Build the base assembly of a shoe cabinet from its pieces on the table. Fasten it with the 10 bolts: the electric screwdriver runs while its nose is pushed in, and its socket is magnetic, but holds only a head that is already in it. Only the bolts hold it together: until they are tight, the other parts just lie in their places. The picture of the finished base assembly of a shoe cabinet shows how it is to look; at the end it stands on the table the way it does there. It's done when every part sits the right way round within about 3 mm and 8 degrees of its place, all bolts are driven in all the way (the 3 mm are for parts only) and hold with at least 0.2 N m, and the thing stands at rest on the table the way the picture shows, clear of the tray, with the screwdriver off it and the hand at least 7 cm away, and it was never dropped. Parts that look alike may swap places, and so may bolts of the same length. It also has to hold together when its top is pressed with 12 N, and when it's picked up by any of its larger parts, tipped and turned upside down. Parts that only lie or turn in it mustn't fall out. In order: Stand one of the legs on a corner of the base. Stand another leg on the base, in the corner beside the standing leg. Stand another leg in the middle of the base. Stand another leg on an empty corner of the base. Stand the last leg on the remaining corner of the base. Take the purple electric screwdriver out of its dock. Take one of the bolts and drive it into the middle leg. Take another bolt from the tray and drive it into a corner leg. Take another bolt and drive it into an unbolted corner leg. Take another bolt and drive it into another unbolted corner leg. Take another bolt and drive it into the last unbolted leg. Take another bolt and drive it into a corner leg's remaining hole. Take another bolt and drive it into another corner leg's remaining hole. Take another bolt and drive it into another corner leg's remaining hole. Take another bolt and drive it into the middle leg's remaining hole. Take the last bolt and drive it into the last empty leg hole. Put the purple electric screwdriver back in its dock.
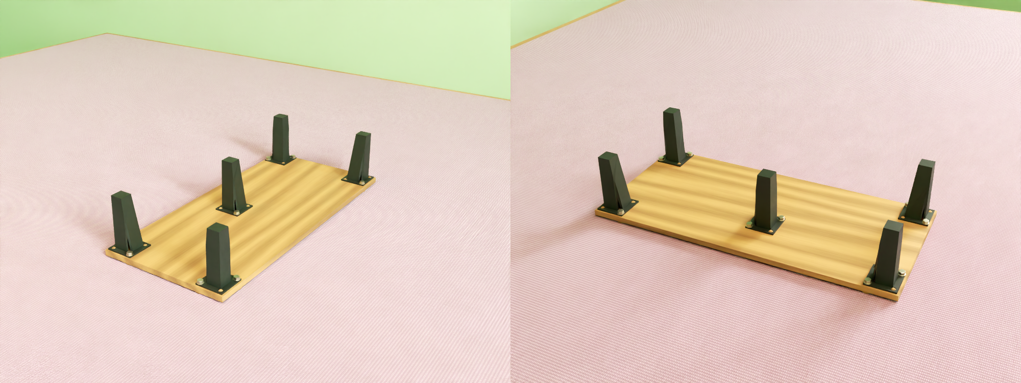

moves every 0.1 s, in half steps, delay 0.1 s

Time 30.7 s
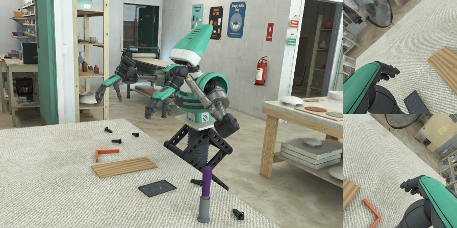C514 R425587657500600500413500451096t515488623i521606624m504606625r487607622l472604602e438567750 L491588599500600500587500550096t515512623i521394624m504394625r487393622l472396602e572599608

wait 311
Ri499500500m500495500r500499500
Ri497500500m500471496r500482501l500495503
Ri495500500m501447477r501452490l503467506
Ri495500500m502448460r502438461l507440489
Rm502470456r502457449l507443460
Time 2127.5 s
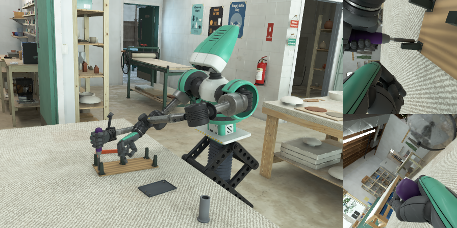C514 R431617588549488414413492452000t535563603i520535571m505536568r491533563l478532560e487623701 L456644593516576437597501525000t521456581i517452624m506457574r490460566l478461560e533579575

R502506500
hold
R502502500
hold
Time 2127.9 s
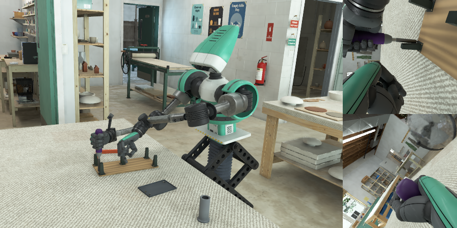C514 R431618588549488414413492452000t535563603i520535571m505536568r491533563l478532560e488623701 L456644593516576437597500525000t521456581i517452624m506456574r490460566l478461560e533579575

R504498502
R502498502
R498498502
hold
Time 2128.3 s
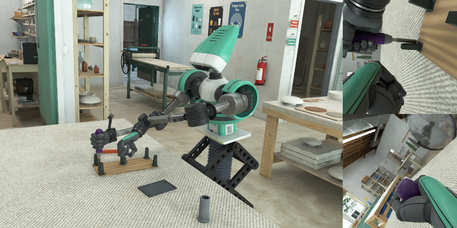C514 R431618588549488414413491452000t535563603i520535571m505536568r491533563l478532560e488623701 L456644593516576437597501525000t521456581i517452624m506457574r490460566l478461560e533579575

R498498498
R500498496
R504498498
hold
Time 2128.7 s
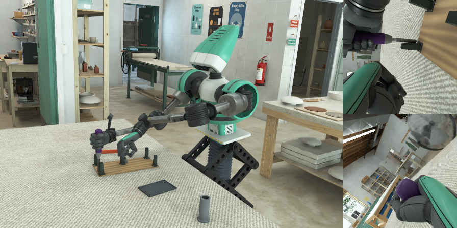C514 R431618588549488414413492452000t535563603i520535571m505536568r491533563l478532560e488623700 L456644593516576437597501525000t521456581i517452624m506457574r490460566l478461560e533579575

R504498502
R502498502
R500498502
R498498500
R498498498
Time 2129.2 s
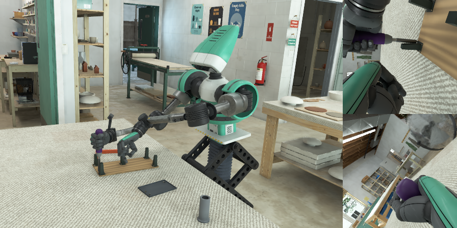C514 R431618588549488414413492452000t535563603i520535571m505536568r491533563l478532560e488623700 L456644593516576437597501525000t521456581i517452624m506457574r490460566l478461560e533579575

R500500496
hold
R502498500
R504496502
